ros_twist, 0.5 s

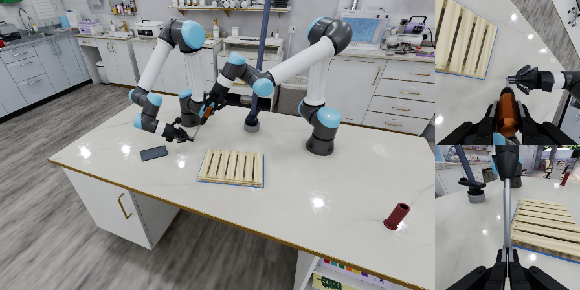R 364 -253 99, -43 76 -48, 87 49 1, 1. L 305 -152 264, 26 -42 -87, 44 -75 50, 29. Camera 1223 292 805, -73 -32 -60, -39 92 -3

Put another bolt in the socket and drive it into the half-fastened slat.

right_twist: {linear: {x: 0.003, y: -0.006, z: -0.005}, angular: {x: 0.00, y: 0.00, z: 0.00}}
right_gripper: {position: 0.001}
left_twist: {linear: {x: 0.001, y: 0.001, z: 0.000}, angular: {x: 0.00, y: 0.00, z: 0.00}}
left_gripper: {position: 0.010}
